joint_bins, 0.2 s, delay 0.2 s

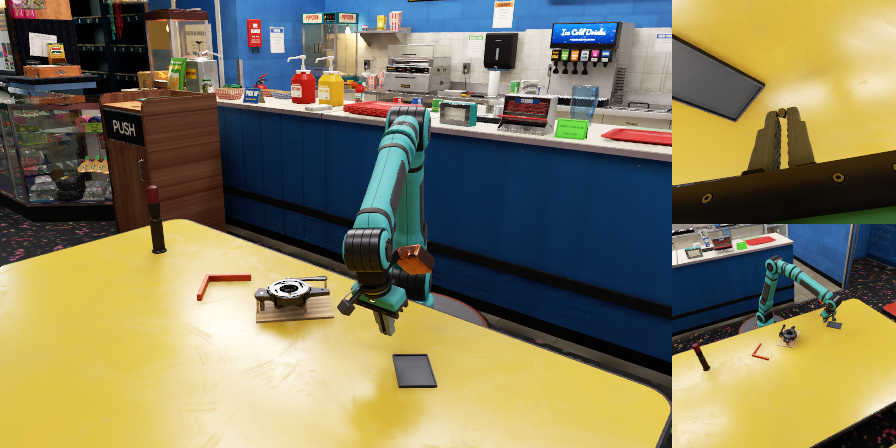R joints -10 16 95 8 88 -158, 712 149 825, -34 9 -93, -24 -97 0, 8. Base. Camera 1694 492 1424, -85 -41 -33, -43 90 0

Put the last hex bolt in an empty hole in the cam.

134 110 147 107 100 155 1 128 128 128
